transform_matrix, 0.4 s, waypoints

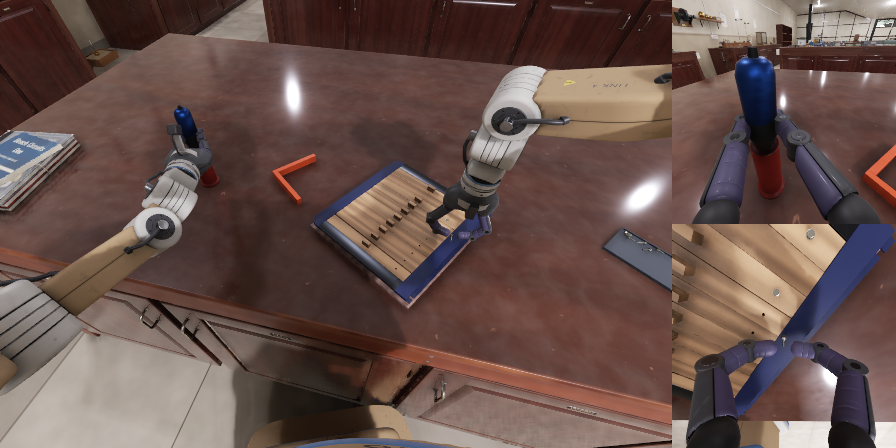R 454 -311 34, 0 0 -100, -39 -92 0, 14, tips 0 -16 130, 0 15 130. L 743 213 144, 99 -6 -9, -6 -100 2, 17, tips 0 -9 150, 0 -43 157. Base. Head -8 50. Camera 104 -11 544, 63 -9 -77, -14 -99 0
right matrix: 0.922 -0.388 0.000 0.454 -0.388 -0.922 0.001 -0.311 -0.001 -0.001 -1.000 0.034; gripper: 0.014; thumb: 0.000 -0.016 0.130; index: 0.000 0.015 0.130
left matrix: 0.095 -0.056 0.994 0.743 0.011 -0.998 -0.057 0.213 0.995 0.016 -0.094 0.144; gripper: 0.017; thumb: 0.000 -0.009 0.150; index: 0.000 -0.043 0.157
base: 0.000 0.000 0.000
head: -0.138 0.874

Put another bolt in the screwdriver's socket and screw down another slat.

right matrix: 0.922 -0.388 0.001 0.454 -0.388 -0.922 0.002 -0.310 0.000 -0.002 -1.000 0.027; thumb: 0.000 -0.015 0.130; index: 0.000 0.014 0.130
left matrix: 0.095 -0.056 0.994 0.743 0.012 -0.998 -0.057 0.213 0.995 0.018 -0.094 0.144; gripper: 0.002; thumb: 0.003 -0.061 0.103; index: -0.003 0.026 0.139
head: -0.137 0.874
